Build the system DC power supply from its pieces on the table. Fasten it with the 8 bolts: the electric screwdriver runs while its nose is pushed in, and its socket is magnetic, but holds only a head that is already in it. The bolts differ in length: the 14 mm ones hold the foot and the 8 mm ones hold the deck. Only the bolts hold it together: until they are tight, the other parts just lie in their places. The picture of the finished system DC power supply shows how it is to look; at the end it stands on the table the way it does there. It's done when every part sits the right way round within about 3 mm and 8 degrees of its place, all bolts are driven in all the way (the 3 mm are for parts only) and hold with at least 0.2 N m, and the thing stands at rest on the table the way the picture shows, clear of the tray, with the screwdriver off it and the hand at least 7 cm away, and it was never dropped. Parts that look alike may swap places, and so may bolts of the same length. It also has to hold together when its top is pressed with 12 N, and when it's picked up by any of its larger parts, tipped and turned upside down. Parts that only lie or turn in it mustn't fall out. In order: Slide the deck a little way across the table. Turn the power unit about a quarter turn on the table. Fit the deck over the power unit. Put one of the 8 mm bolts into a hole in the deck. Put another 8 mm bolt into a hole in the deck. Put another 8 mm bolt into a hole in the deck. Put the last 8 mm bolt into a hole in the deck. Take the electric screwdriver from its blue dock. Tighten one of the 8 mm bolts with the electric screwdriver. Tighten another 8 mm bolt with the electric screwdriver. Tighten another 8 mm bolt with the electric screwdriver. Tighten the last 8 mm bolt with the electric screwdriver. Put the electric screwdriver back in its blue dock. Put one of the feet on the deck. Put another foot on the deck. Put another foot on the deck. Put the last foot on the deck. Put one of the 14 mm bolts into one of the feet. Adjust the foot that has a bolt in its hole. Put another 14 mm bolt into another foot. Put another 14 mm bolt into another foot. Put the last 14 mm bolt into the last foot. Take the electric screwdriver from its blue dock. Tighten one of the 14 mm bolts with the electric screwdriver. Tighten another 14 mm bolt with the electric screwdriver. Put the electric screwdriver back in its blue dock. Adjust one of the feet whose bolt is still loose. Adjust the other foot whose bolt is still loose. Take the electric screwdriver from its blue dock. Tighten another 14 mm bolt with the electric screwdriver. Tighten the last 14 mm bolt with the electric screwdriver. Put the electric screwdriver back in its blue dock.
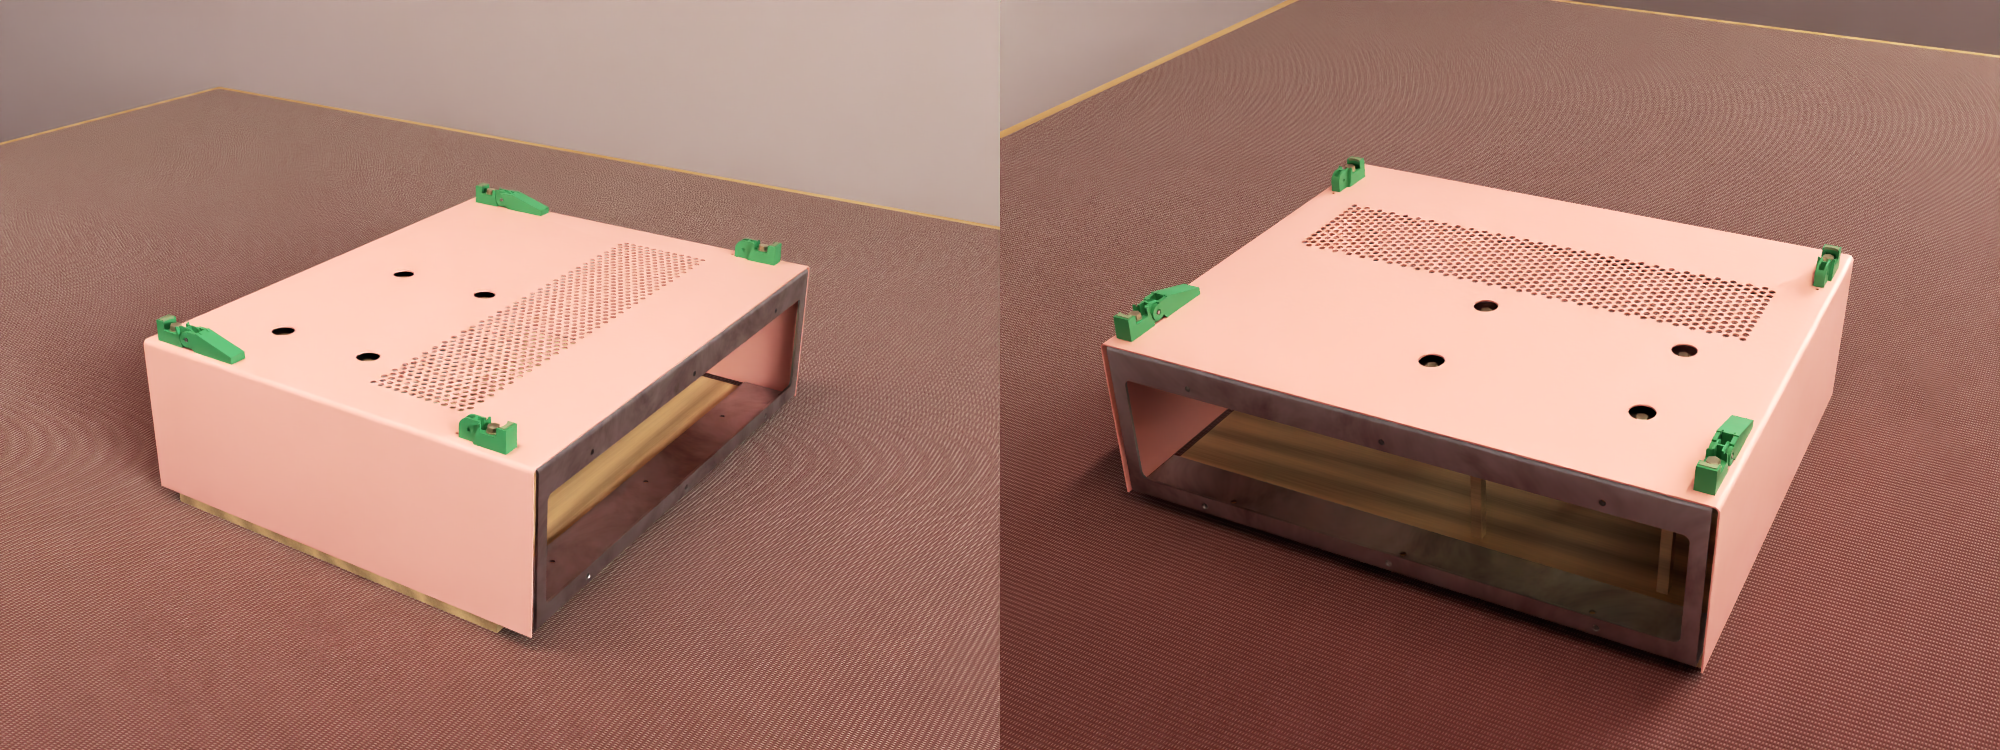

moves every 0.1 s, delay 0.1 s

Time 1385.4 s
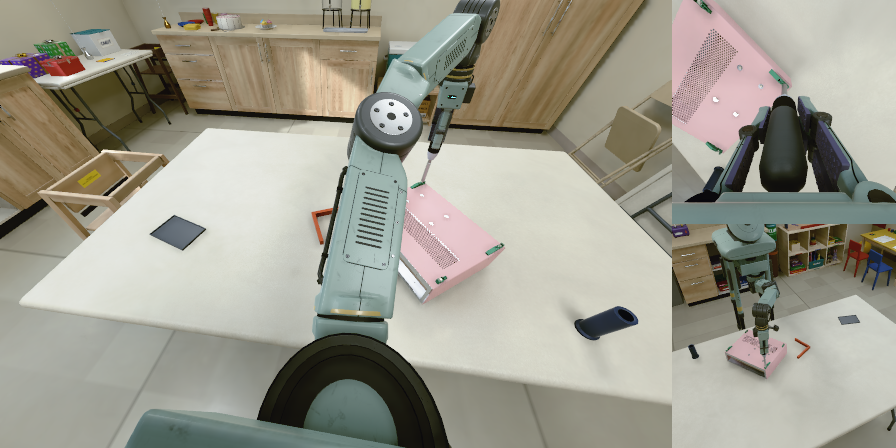C549 R569577396504600498531500595032e515541327

hold
hold
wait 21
R500502500
R500503500
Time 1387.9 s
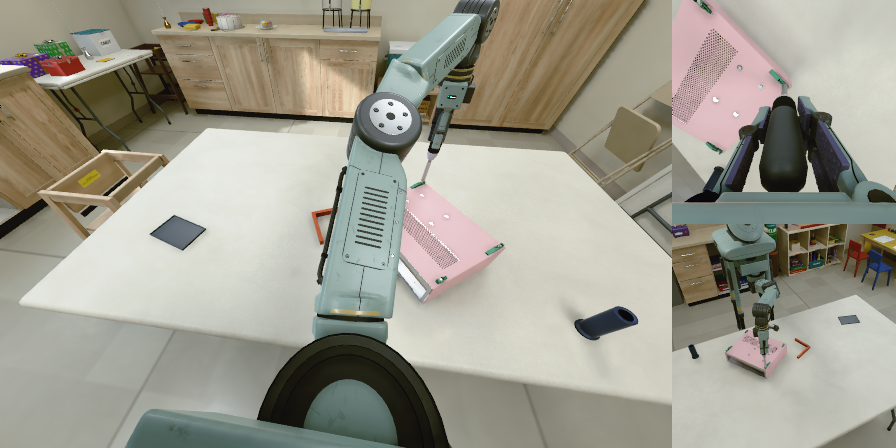C549 R569577396505600498531500595032e515541327

hold
R500503500
R500504499
hold
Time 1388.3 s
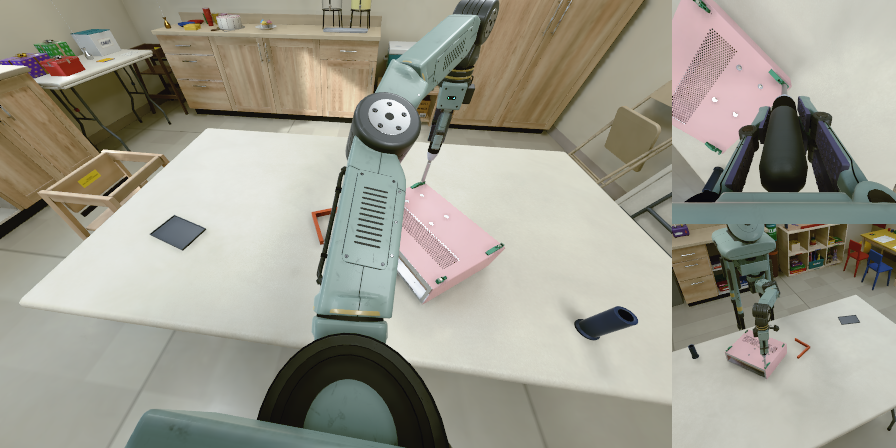C549 R569578396505600499531500595032e514541327

hold
hold
R500504500
hold
R500504499
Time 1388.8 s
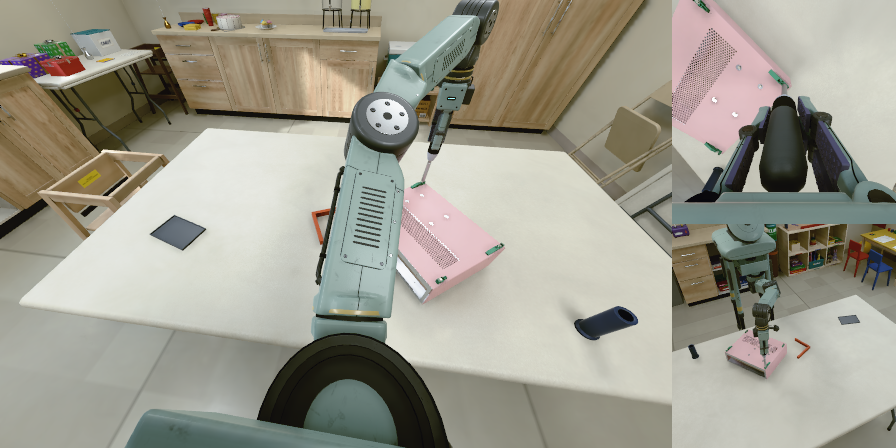C549 R569578396505600499531500595032e514541327

R500504499
hold
hold
hold
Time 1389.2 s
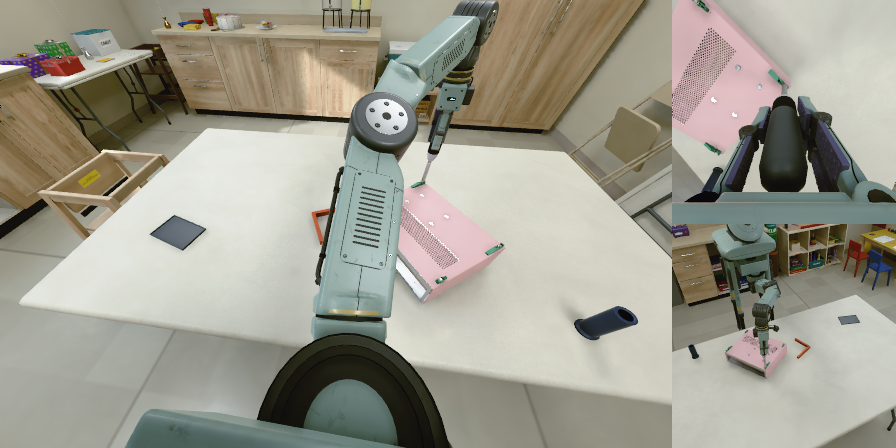C549 R569578396505600499531499595032e513541327

R500505499
hold
R499504499
hold
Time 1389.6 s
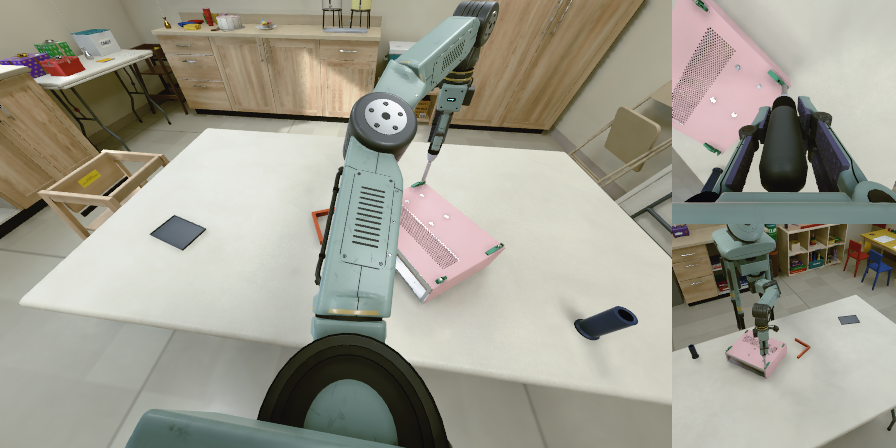C549 R569578396505600499531499595032e513541327

hold
hold
R499505499
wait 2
R499504499
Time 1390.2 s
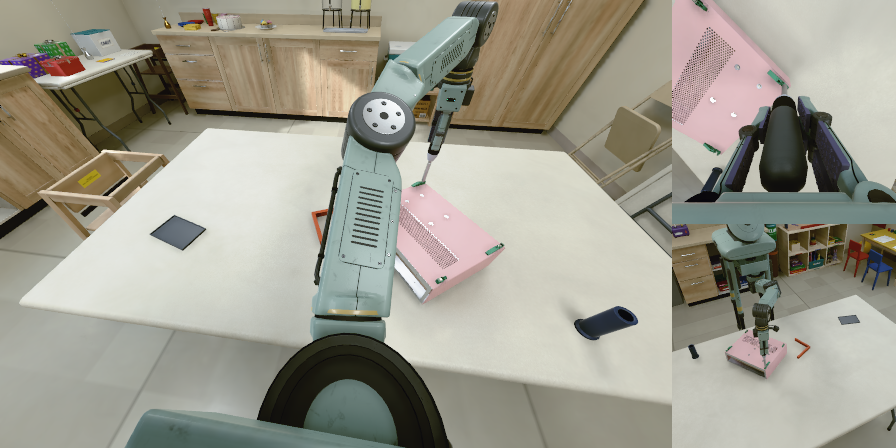C549 R569578396506600499531499595032e512541327

hold
hold
R499505499
hold
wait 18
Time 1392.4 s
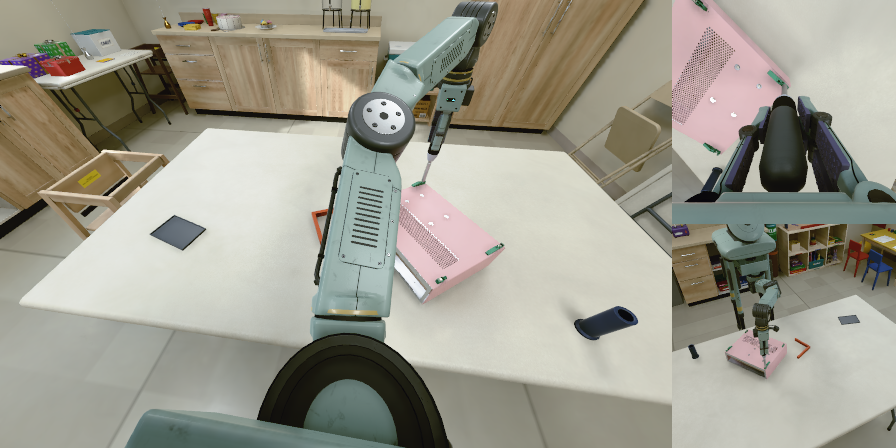C549 R569578396506600499531499595032e512541327

hold
R499505499
hold
hold
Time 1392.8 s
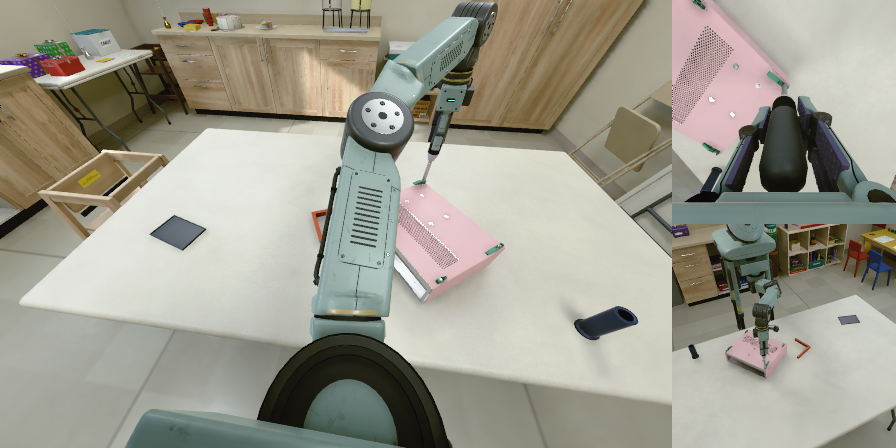C549 R569579396506600500531498595032e512541327

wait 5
Re504508503
hold
hold
hold
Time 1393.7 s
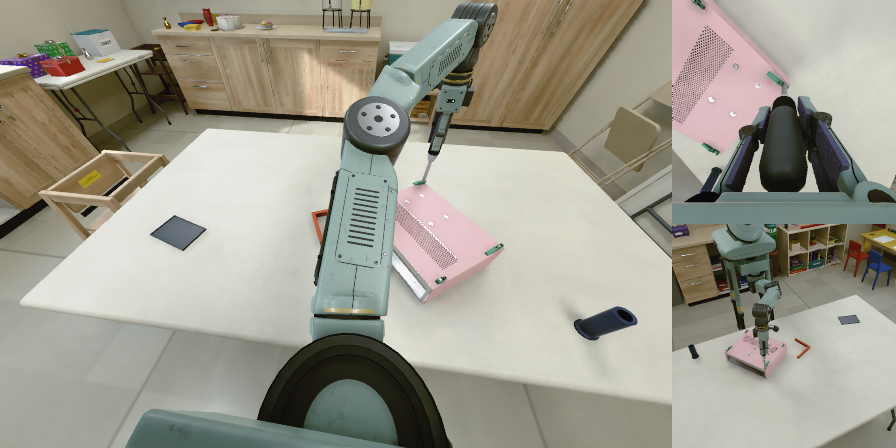C549 R569579396506600500531498595032e512543328

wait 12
R498503498
R498502498
R498502499
R498502499
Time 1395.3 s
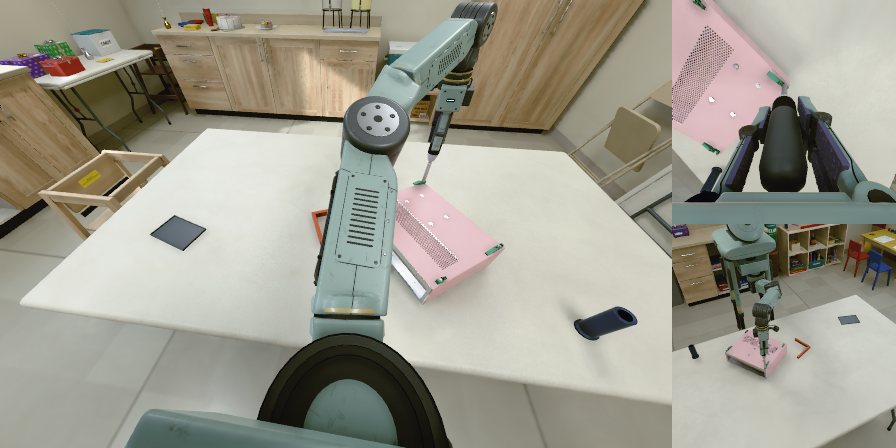C549 R569579396506600500531498595032e512543328

R498502498
R498501498
hold
hold
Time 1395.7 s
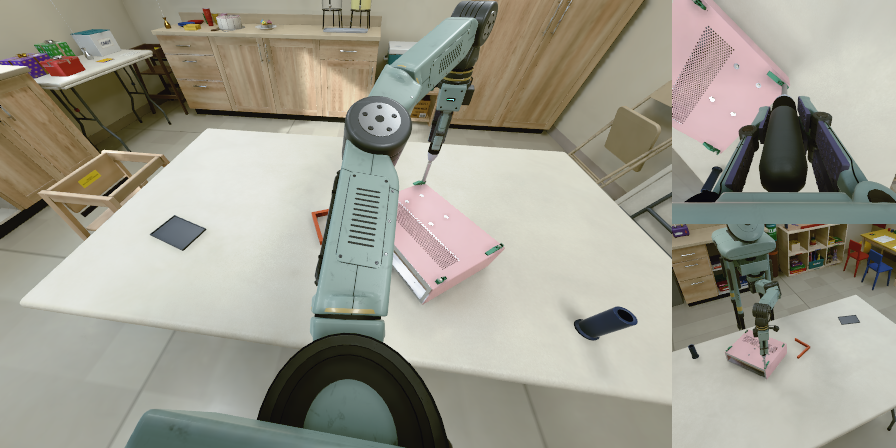C549 R569578396506600499531499595032e513543328

R498501499
hold
hold
hold
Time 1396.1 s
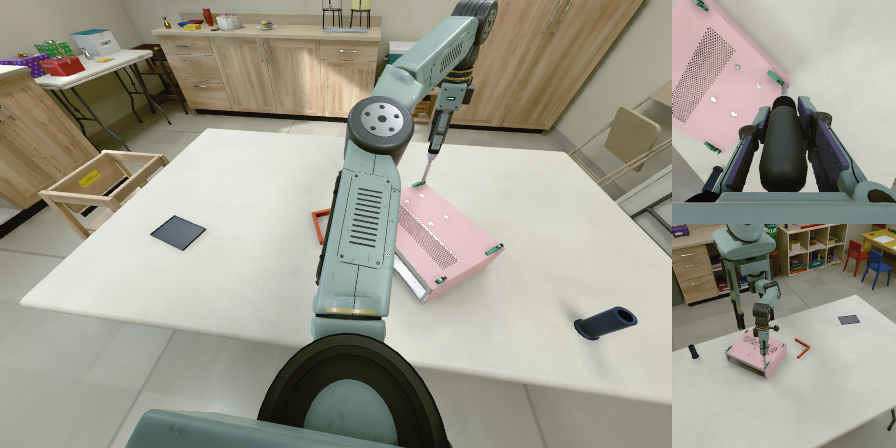C549 R569578396506600499531499595032e513543328

hold
hold
hold
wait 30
R500501499
